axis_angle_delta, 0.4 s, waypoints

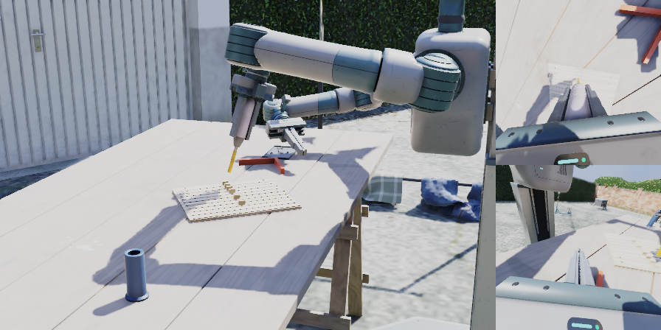R 495 -186 68, -62 72 -32, 76 65 0, 2. L 625 22 164, 22 25 -94, -58 -74 -33, 35. Base. Camera -41 1696 618, 34 -89 -29, -94 -35 -2

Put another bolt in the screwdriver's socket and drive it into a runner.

right position: -1.4 1.7 0.0; rotation: 0.82 0.57 -0.05 0.9; gripper: 0.0
left position: -7.5 -8.8 3.3; rotation: -0.75 0.66 0.00 9.6; gripper: 0.0
base: 0.0 0.0 0.0
